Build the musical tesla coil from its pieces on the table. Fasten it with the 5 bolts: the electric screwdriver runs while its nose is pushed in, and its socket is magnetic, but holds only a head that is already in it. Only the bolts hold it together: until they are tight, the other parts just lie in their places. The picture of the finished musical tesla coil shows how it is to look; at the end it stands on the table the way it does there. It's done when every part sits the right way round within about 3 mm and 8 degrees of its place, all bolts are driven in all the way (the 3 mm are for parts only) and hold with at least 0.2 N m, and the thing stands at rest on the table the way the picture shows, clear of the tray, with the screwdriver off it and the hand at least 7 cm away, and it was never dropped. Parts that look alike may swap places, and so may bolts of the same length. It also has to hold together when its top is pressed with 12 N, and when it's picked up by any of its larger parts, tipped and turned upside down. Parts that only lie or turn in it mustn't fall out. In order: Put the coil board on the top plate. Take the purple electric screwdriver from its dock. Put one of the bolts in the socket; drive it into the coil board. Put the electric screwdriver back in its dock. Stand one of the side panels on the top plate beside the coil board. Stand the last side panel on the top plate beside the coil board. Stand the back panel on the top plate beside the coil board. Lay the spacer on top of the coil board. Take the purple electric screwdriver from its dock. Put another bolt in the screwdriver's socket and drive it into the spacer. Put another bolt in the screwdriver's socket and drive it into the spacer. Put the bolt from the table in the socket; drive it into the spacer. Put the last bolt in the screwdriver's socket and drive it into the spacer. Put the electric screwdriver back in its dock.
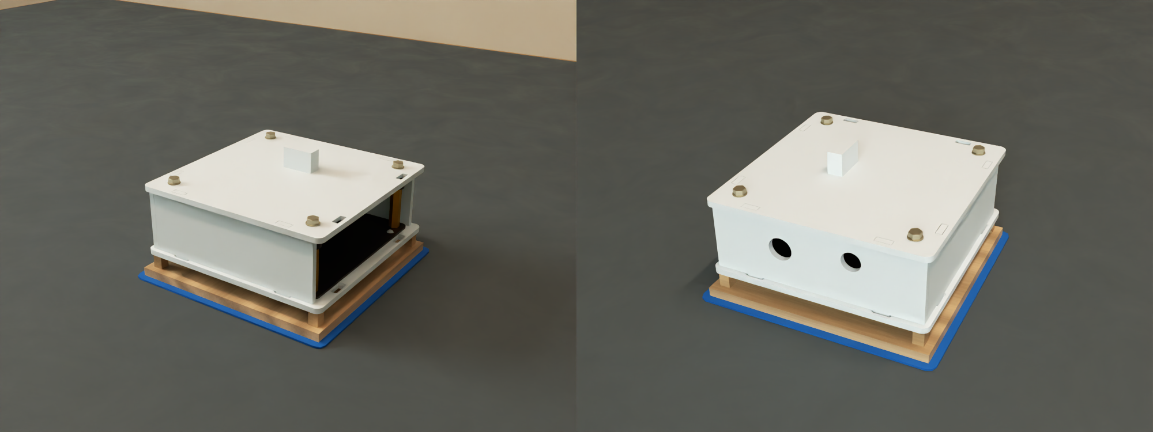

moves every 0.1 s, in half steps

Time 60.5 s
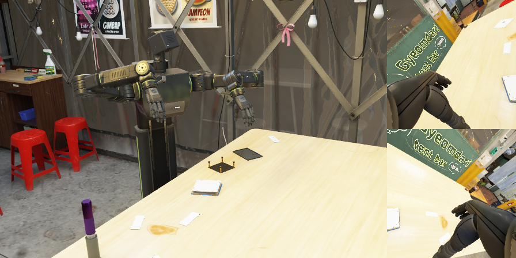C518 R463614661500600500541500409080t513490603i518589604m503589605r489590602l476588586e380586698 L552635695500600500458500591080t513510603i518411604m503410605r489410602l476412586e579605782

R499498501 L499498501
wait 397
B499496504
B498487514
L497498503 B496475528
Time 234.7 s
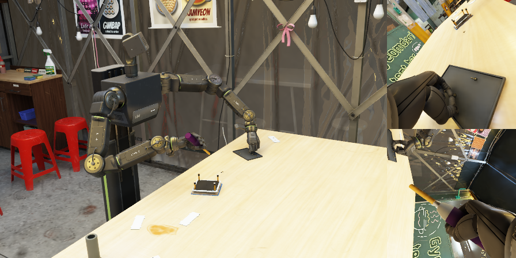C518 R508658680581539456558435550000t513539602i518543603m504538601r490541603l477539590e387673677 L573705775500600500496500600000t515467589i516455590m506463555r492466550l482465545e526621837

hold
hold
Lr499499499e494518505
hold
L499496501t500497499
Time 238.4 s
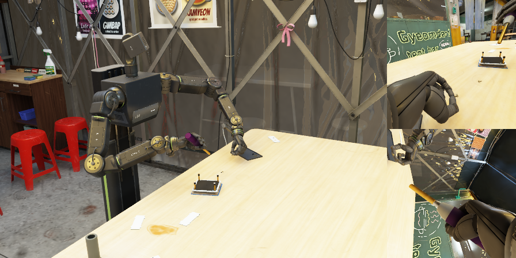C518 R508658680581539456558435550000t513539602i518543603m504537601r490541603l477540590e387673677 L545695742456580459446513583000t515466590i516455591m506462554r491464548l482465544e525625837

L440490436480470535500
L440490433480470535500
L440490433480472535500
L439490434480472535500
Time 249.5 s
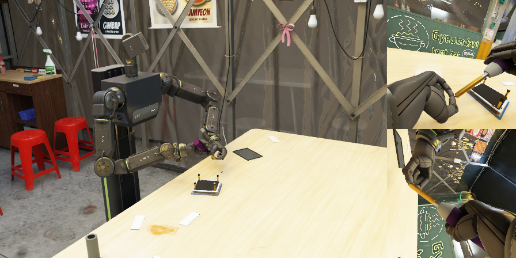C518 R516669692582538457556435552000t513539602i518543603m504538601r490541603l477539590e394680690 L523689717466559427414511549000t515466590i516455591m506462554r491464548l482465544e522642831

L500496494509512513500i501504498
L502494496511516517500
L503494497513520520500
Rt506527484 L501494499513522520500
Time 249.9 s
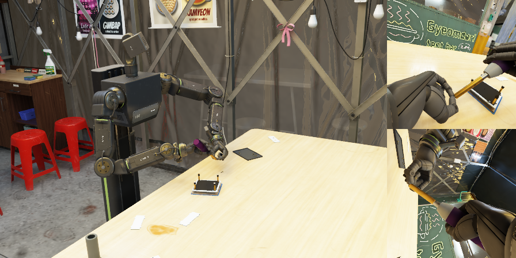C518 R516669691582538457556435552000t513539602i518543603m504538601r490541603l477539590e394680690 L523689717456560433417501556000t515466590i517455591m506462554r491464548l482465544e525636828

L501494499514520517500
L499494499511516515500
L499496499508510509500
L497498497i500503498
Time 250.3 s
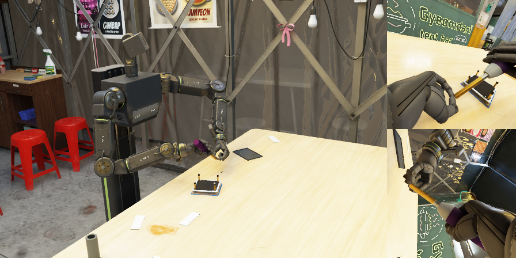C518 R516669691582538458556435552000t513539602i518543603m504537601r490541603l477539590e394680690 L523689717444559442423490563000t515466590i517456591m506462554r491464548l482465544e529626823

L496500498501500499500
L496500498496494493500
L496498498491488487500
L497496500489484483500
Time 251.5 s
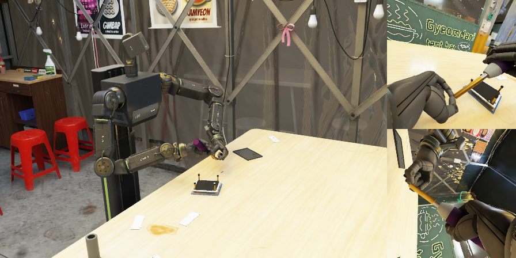C518 R516669691582538458556435552000t513539602i518543603m504537601r490541603l477539590e394680690 L523689717455560434418500557000t514466590i516455591m506462554r491464548l482465544e526635828

hold
Le465566521
hold
hold
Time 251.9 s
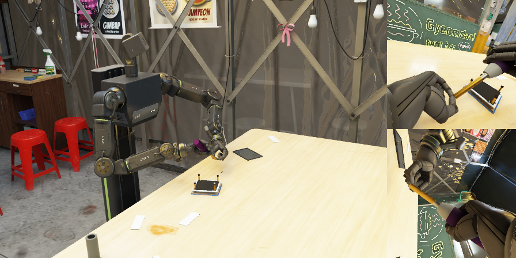C518 R516669691582538458556435552000t513539602i518543603m504537601r490541603l477539590e394681690 L523689717455560434418500557000t514466590i516455591m506462554r491464548l482465544e523641830

hold
hold
hold
hold
R497496500
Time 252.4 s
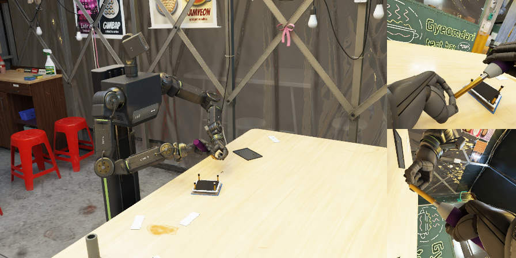C518 R516669691582538458556435552000t513539602i518543603m504537601r490541603l477539590e394681690 L523689717455560434418500557000t514466590i516455591m506462554r491464548l482465544e521643831

R494494497
R492488491
R488484487
R482478481
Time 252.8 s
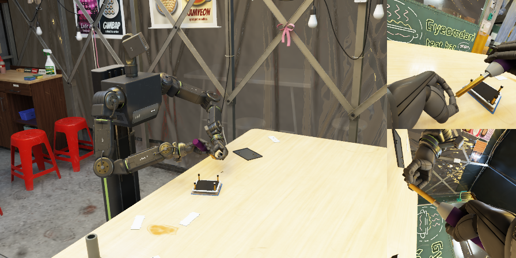C518 R515668690582538457556435552000t513539602i518543603m504537601r490541603l477539590e394680689 L523689717455560434418500557000t515466590i516455591m506462554r491464548l482465544e521643831

R481476480
R484478482 L499498501
R491482487
R497498500
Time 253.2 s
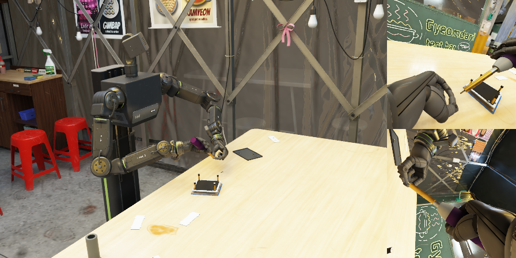C518 R513665687582537457556435552000t513539602i518543603m504537601r490541603l477539590e392678685 L523689717455560434418500557000t515465590i516457590m506462554r491464548l482465544e521643831

hold
R500504506
hold
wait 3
R497496500
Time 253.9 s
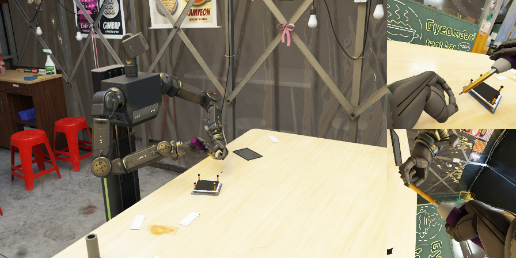C518 R514666688582537457556435552000t513539602i518543603m504537601r490541603l477539590e392679686 L523689717455560434418500557000t515465590i516457590m506462554r491464548l482465544e521643831

R496494498
R496492496
R496492496
R496492496
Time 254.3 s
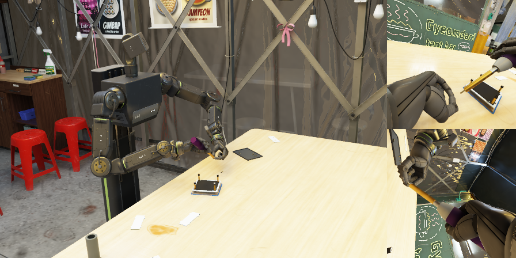C518 R514665687582537457556435552000t513539602i518543603m504537601r490541603l477539590e392678685 L523689717455560434418500557000t515465590i516457590m506462554r491464548l482465544e521643831

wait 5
R497498500
hold
hold
hold
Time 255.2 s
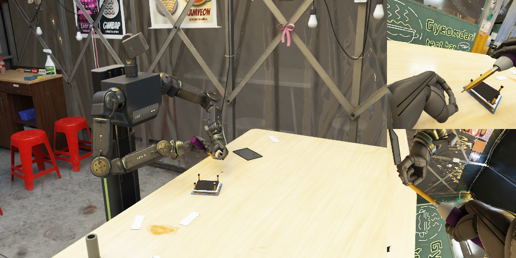C518 R513665687582537457556435552000t513539602i518543603m504537601r490541603l477539590e392678685 L523689717455560434418500557000t515465590i516457590m506462554r491464548l482465544e521643831

hold
hold
hold
hold
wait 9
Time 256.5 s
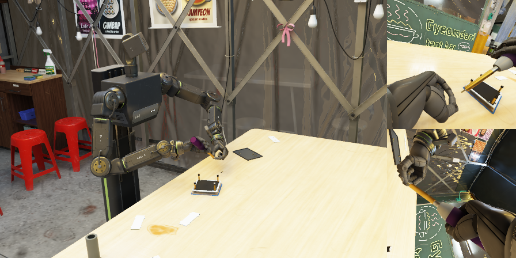C518 R513665687582537457556435552000t513539602i518543603m504537601r490541603l477539590e392678685 L523689717455560434418500557000t515465590i516457590m506462554r491464548l482465544e521643831

hold
Rl499499500
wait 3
Rl500499499
hold
hold
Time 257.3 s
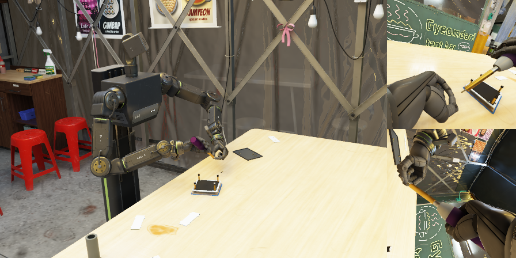C518 R513665687582537457556435552000t513539602i518543603m504537601r490541603l477539590e392678685 L523689717455560434418500557000t515465590i516457590m506462554r491464548l482465544e521643831

hold
hold
hold
hold
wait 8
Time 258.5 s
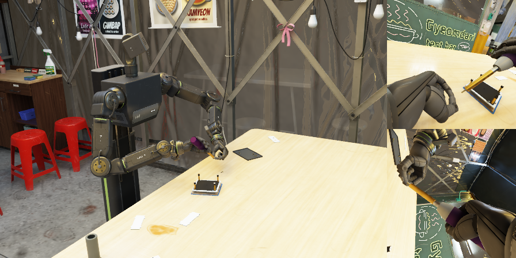C518 R513665687582537457556435552000t513539602i518543603m504537601r490541603l477539590e392678685 L523689717455560434418500557000t515465590i516457590m506462554r491464548l482465544e521643831

hold
hold
hold
hold
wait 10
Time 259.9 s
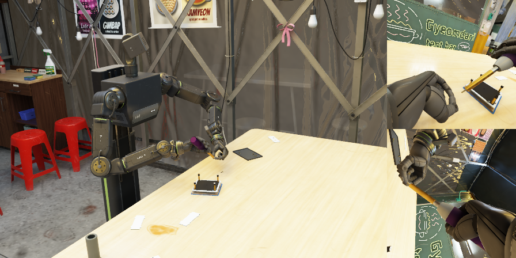C518 R513665687582537457556435552000t513539602i518543603m504537601r490541603l477539590e392678685 L523689717455560434418500557000t515465590i516457590m506462554r491464548l482465544e521643831

hold
hold
hold
hold
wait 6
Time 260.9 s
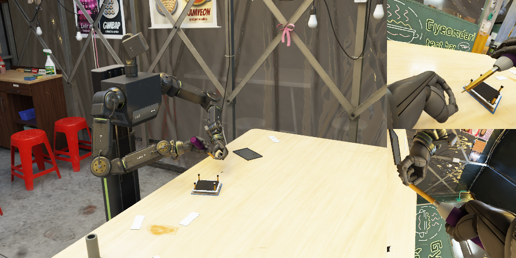C518 R513665687582537457556435552000t513539602i518543603m504537601r490541603l477539590e392678685 L523689717455560434418500557000t515465590i516457590m506462554r491464548l482465544e521643831

hold
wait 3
R497496500497498503500 L497492497503502497500t499500500i500499500m500500501
R494492497493496504500 L496480493504504493500t498510503i498488502m500500502r501502502l501501502
R490488493486490505500 L494454479510508488500t498520502i497478501m500501506r500501503l500501503
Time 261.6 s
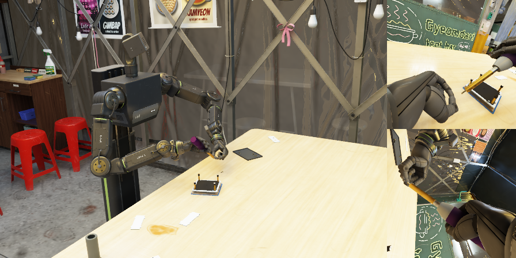C518 R513665687582538457556437553000t513539602i518543603m504537601r490541603l477539590e392677683 L523688716455561435418501558000t514466590i516454591m506463555r491465549l482466544e522642831

R485482490476482506500 L491428464516514479500t497524501i497477500m500500505r500501506l500502505
R481478485469476510500 L487404454524518472500t499517499m500500505l500501504
R478474479461472511500 L486392450528522468500t499509499m500500503r500500504
R477472478460472513500 L488382449529524467500t501503499e542386422
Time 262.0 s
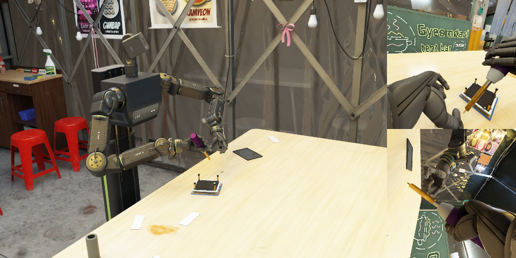C518 R511662685585535461552448568000t513539602i518543603m504537601r490541603l477539590e390667669 L522676710459573445423505564029t512489591i513432591m506463561r491466554l482467549e528632823

R475470477460470513500 L489376447531524466500
R475472477460470513500 L489374447531524466500
R475472477460470513500 L489374450531524466500
R475472477460472513500 L486374450531524466500e503384412
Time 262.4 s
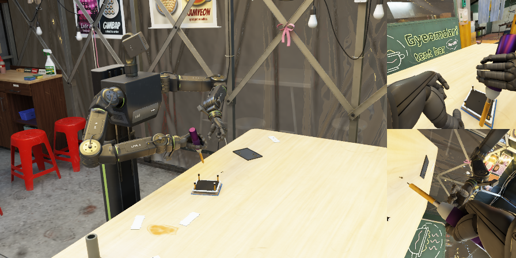C518 R508657682589532467542469585000t513539602i518543603m504537601r490541603l477539590e389646654 L520657702468587464434506574030t513490591i513431591m506463562r491466555l482467550e533614810

R474470475460472513500 L486376450531524466500
R472470476458472514500 L485378449529524464500
R474470475458470514500 L485380449529524464500
R475472477458472514500 L486382450529524464500
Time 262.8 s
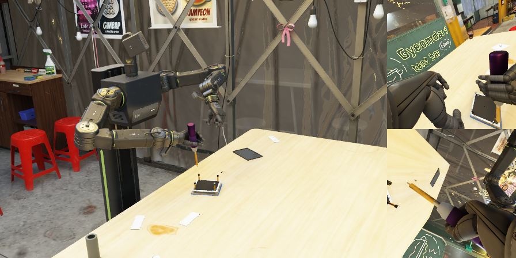C518 R505653679592531474529491595000t513539602i518543603m504538601r490541603l477539590e390623646 L519638694482597482445505583030t513490591i513431591m506463562r491466555l482467550e531597796

R478472477461472514500 L487386451529522467500
R480476478467478512500 L489402459524520472500e457430425
R485480481474484510500 L491424470518516478500
R489486488483490508500 L494448481510510485500
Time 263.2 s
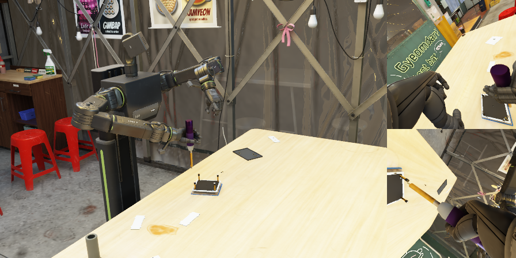C518 R502650676593532481517511598000t513539602i518543603m504538601r490541603l477539590e391603645 L518622687497600498455501590030t513490591i513431591m506463562r491466555l482467550e525585784

R496490496
hold
hold
hold
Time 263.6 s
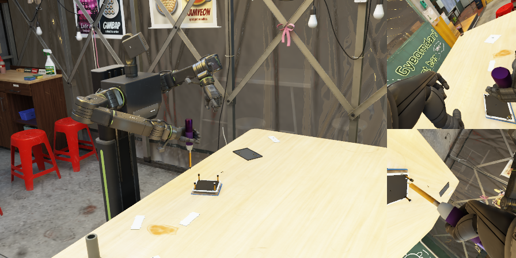C518 R501649675593533482514515598000t513539602i518543603m504538601r490541603l477539590e392599645 L518619686500600500457500590030t513490591i513431591m506463562r491466555l482467550e523583782

hold
hold
hold
L498498504
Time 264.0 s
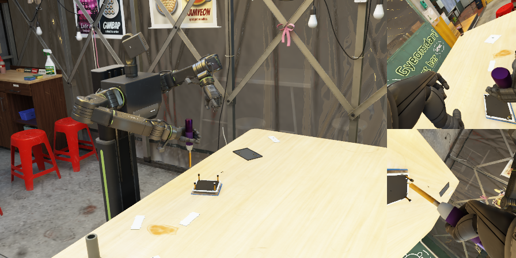C518 R501649675593533482514515598000t513539602i518543603m504538601r490541603l477539590e392599645 L518619686501600500457500590030t513490591i513431591m506463562r491466555l482467550e523583782

hold
hold
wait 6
R504500502
R514502500
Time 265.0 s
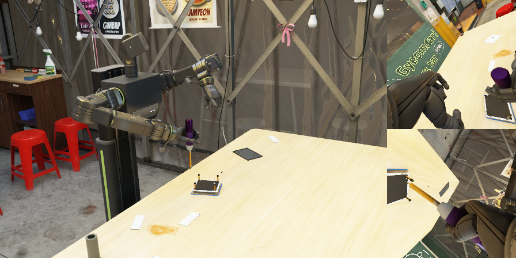C518 R501649675593533482514515598000t513539602i518543603m504538601r490541603l477539590e392599645 L518619686500600500457500590030t513490591i513431591m506463562r491466555l482467550e523583782

R531510498
R550520495500500500500
R565530491500500497500
R573536490
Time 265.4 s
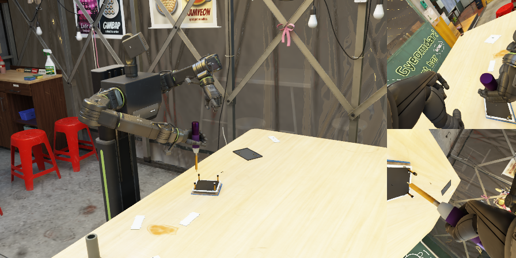C518 R510653674593532482514515598000t513539602i518543603m504538601r490541603l477539590e399602645 L518619686501600500457500590030t513490591i513431591m506463562r491466555l482467550e523583782

R565542491500500497500
R550546495
R530550500
R514552500
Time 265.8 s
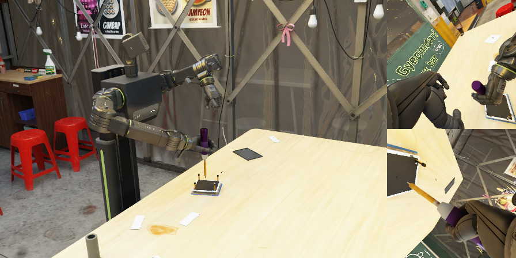C518 R518660672593532482514515598000t512539602i518543603m504538601r490541603l477539590e407609645 L518619686500600500457500590030t513490591i513431591m506463562r491466555l482467550e523582782

R506546500
R501536501
R500522503
R498510504500500500500
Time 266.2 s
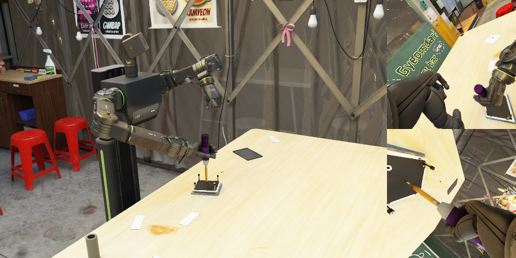C518 R518666672593531482514515598000t512539602i518543603m504538601r490541603l477539590e409615645 L518619686500600500457500590030t513490591i513431591m506463562r491466555l482467550e523582782

hold
hold
hold
hold
hold
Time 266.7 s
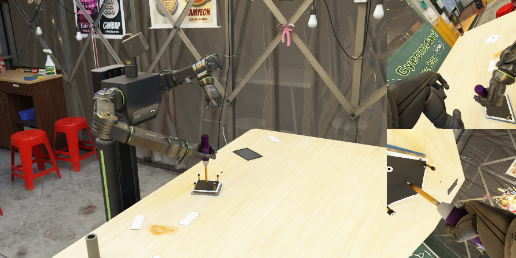C518 R518666672593531482514515598000t512539602i518543603m504538601r490541603l477539590e409615645 L518619686500600500457500590030t513490591i513431591m506463562r491466555l482467550e523582782

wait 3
R499498501
R500500503
R500502503l499499500
R501504504
R500504503
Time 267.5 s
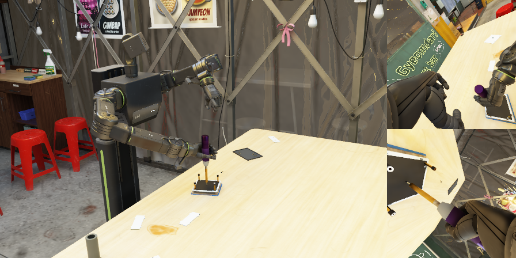C518 R518667672593531482514515598000t512539602i518543603m504538601r490541603l477540590e409616645 L518619686500600500457500590030t513490591i513431591m506463562r491466555l482467550e523582782

hold
R500502500
R500500503
hold
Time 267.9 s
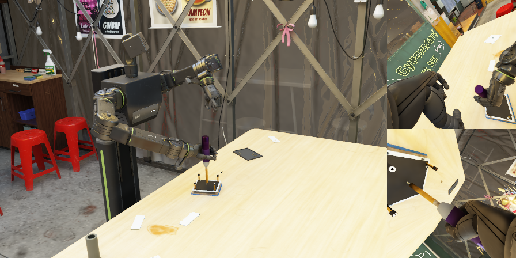C518 R519668672593531482514515598000t512539602i518543603m504538601r490541603l477540590e409616646 L518619686500600500457500590030t513490591i513431591m506463562r491466555l482467550e523582782

R498500504
R497498503
R496498501
R497498500
R500498500
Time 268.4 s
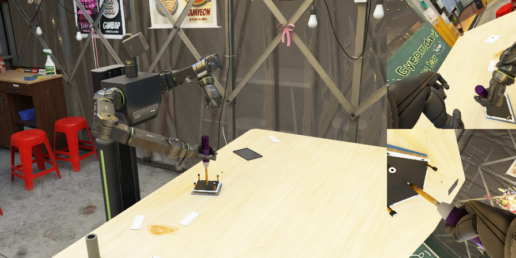C518 R518668672593531482514515598000t512539602i518543603m504538601r490541603l477540590e409617646 L518619686500600500457500590030t513490591i513431591m506463562r491466555l482467550e523582782

Rl500498500
R501498504
hold
R498498504l500499499
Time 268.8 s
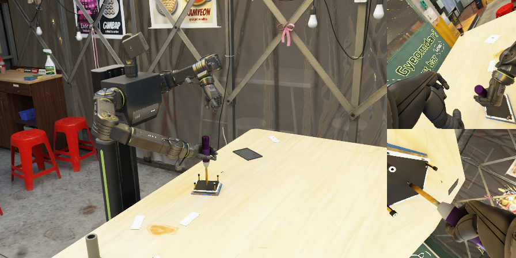C518 R519668672593531482514515598000t512539602i518543603m504538601r490541603l477539591e409616646 L518619686500600500457500590030t513490591i513431591m506463562r491466555l482467550e523582782

R496498504
R496500501
hold
R500500500
hold
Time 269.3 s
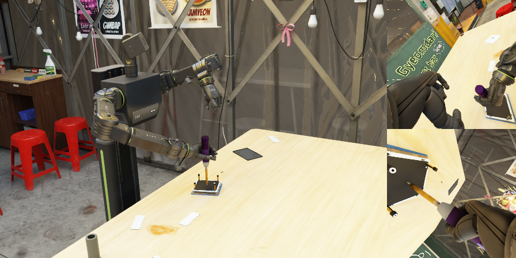C518 R518668672593531482514515598000t512539602i518543603m504538601r490541603l477539590e409617646 L518619686500600500457500590030t513490591i513431591m506463562r491466555l482467550e523582782

R503500503
R501500504t507526485
R499498501
R499500501
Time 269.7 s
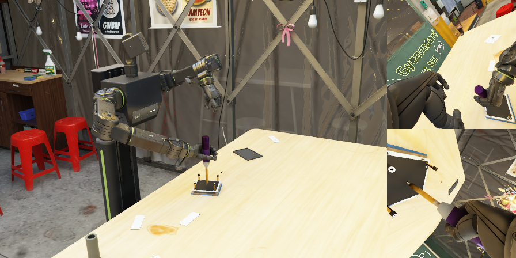C518 R519668672593532482514515598000t512539602i518543603m504538601r490541603l477539590e410616646 L518619686500600500457500590030t513490591i513431591m506463562r491466555l482467550e523583782

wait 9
R499498501
R499496501
R497496503
hold
hold
R499498501
R498498504
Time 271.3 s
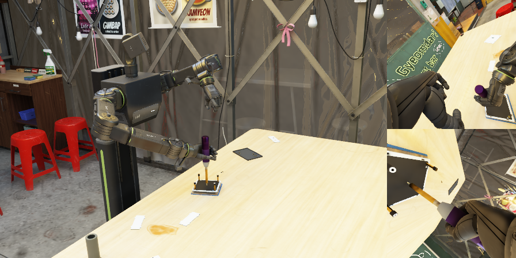C518 R518668672593531482514515598000t513539602i518543603m504538601r490541603l477539590e409616646 L518619686500600500457500590030t513490591i513431591m506463562r491466555l482467550e523582782

hold
R497498506
R496500504
R496500501
R497500500
R500500500
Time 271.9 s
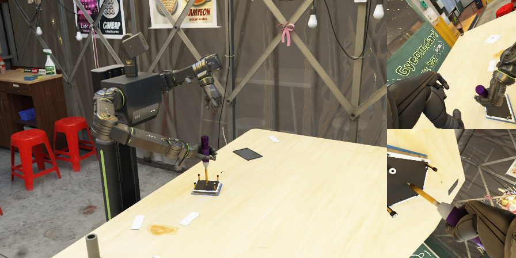C518 R518668672593531482514515598000t512539602i518543603m504538601r490541603l477539590e409617645 L518619686500600500457500590030t513490591i513431591m506463562r491466555l482467550e523582782

R501500501
hold
R498500504
hold
R500498503l500498500
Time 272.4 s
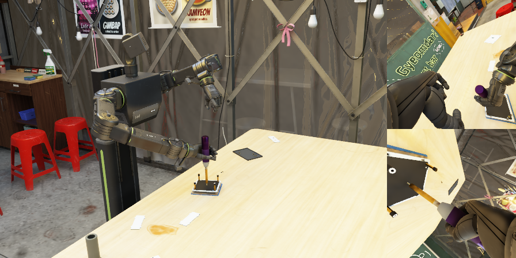C518 R518668672593531482514515598000t512539602i518543603m504538601r490541603l477539590e409616646 L518619686500600500457500590030t513490591i513431591m506463562r491466555l482467550e523583782

hold
hold
Rl500499500
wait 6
Rl501499499
R499496501
hold
R496496504
hold
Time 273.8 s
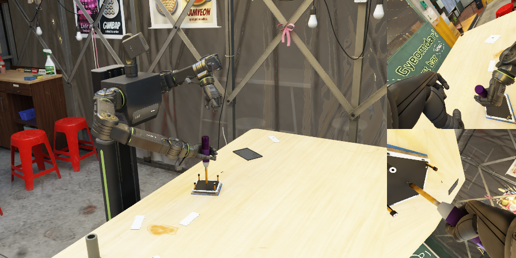C518 R518668672593531482514515598000t513539602i518543603m504538601r490541603l477539590e409616646 L518619686500600500457500590030t513490591i513431591m506463562r491466555l482467550e523583782

Rl500499500
R498498504
hold
R498500504
hold
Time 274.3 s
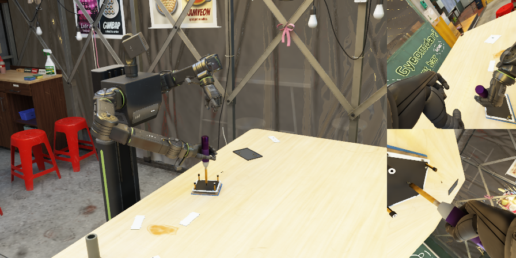C518 R518668672593531482514515598000t513539602i518543603m504538601r490541603l477539590e409617645 L518619686500600500457500590030t513490591i513431591m506463562r491466555l482467550e523582782

R497500503
R497500500
R499500499
R500500500
R501500501
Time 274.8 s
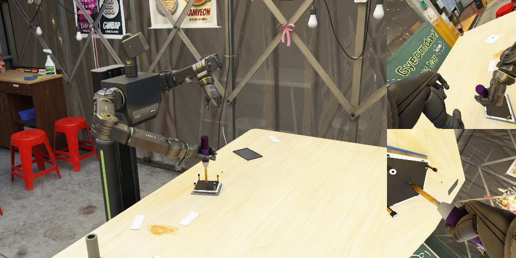C518 R518668672593531482514515598000t512539602i518543603m504538601r490541603l477539590e409617645 L518619686500600500457500590030t513490591i513431591m506463562r491466555l482467550e523582782

R499498501
R499498501
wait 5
R500500503
hold
hold
hold
hold
R499498501
R499496501
